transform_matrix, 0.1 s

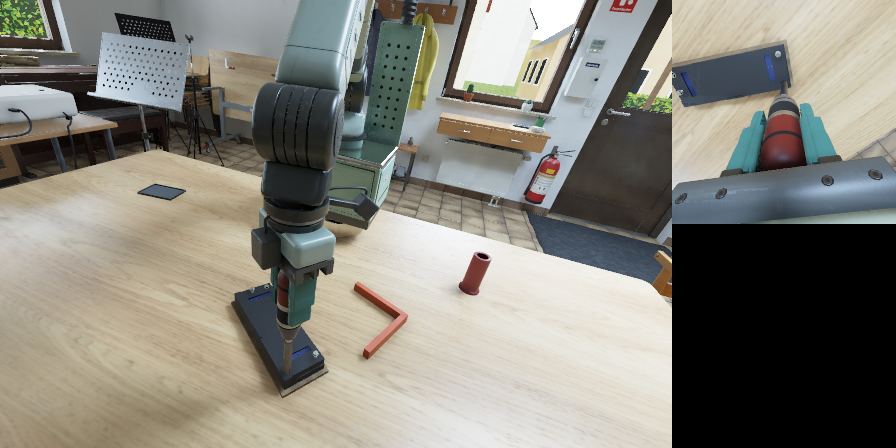R 536 122 169, 1 1 -100, 56 83 1, 35. Camera 804 250 458, -84 -25 -49, -35 93 12
matrix: -0.830 0.558 0.007 0.536 0.558 0.830 0.011 0.122 0.000 0.013 -1.000 0.169; gripper: 0.035

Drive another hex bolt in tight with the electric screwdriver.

matrix: -0.830 0.555 0.058 0.529 0.558 0.825 0.091 0.112 0.003 0.108 -0.994 0.170; gripper: 0.025
